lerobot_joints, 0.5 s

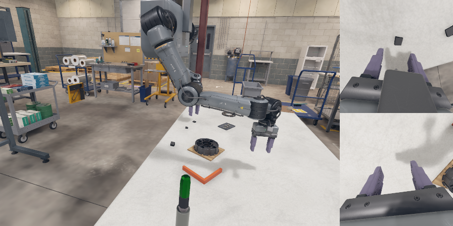R joints 25 -1 0 66 -47 -91 -56, 550 -175 115, 0 0 -100, -97 -24 0, 60. L joints -48 35 -4 125 -46 -63 42, 116 281 67, 0 0 -100, -52 -86 0, 56. Torso joints 557. Base. Camera 423 -1037 549, -34 88 -34, 93 37 4
{"right_j1.pos": 25.4, "right_j2.pos": -1.4, "right_j3.pos": -0.3, "right_j4.pos": 65.6, "right_j5.pos": -46.9, "right_j6.pos": -91.5, "right_j7.pos": -56.2, "right_grip.pos": 64, "left_j1.pos": -48.1, "left_j2.pos": 34.9, "left_j3.pos": -3.9, "left_j4.pos": 124.7, "left_j5.pos": -46.3, "left_j6.pos": -62.7, "left_j7.pos": 41.5, "left_grip.pos": 60, "t1.pos": 557.0, "forward.pos": 0.0, "left.pos": 0.0, "turn_left.pos": 0.0}

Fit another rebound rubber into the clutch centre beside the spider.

{"right_j1.pos": 25.5, "right_j2.pos": -1.4, "right_j3.pos": -0.3, "right_j4.pos": 65.6, "right_j5.pos": -46.9, "right_j6.pos": -91.5, "right_j7.pos": -56.2, "right_grip.pos": 64, "left_j1.pos": -48.0, "left_j2.pos": 35.5, "left_j3.pos": -5.3, "left_j4.pos": 123.8, "left_j5.pos": -43.1, "left_j6.pos": -62.2, "left_j7.pos": 39.6, "left_grip.pos": 32, "t1.pos": 557.0, "forward.pos": 0.0, "left.pos": 0.0, "turn_left.pos": 0.0}
